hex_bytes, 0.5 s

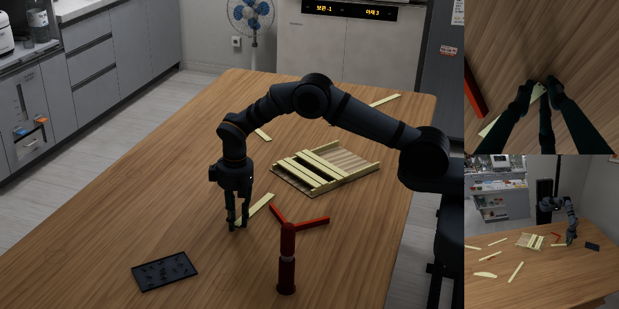R -6 931 1257, 0 100 0, -58 0 -82, 30. Base. Camera 945, -1 49 87, 100 2 0

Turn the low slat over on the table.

8067F674A7537F2802C80800800800
